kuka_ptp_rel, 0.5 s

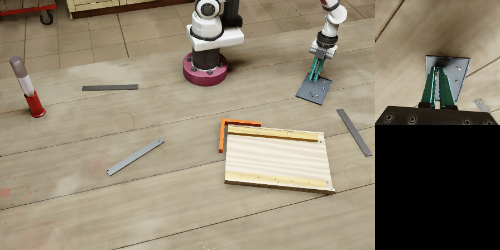R joints -72 47 99 -24 46 117, 155 375 776, 11 -11 -99, 73 69 0, 6. Camera 1045 -352 1668, -65 18 -74, 26 97 0

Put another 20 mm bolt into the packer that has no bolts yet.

PTP_REL {A1 -0.15, A2 -2.20, A3 0.16, A4 -0.12, A5 2.36, A6 -1.22}
GRIP(3.6)
